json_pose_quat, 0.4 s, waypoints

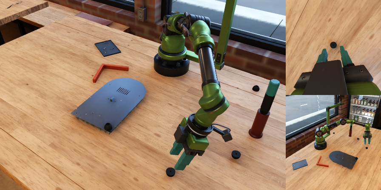R 510 322 77, 24 -24 -94, -71 -71 0, 44. Camera 968 527 720, -63 -45 -63, -58 81 0
{"arm": {"position": [0.510, 0.322, 0.077], "rotation": [0.067, 0.910, -0.377, 0.162], "gripper": 0.044}}

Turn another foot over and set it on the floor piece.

{"arm": {"position": [0.509, 0.324, 0.044], "rotation": [0.152, 0.849, -0.352, 0.364]}}
